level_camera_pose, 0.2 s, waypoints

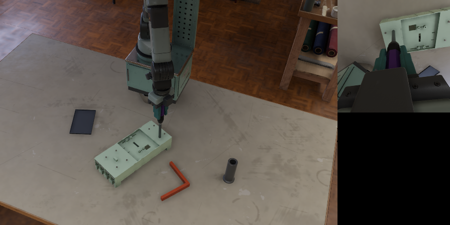R 13 1128 1092, 0 100 1, -71 0 -70, 27. Camera 1347, 3 72 70, 100 -4 0
R503782523500600501429500430027

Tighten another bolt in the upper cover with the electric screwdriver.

R503783523500600501429500430000
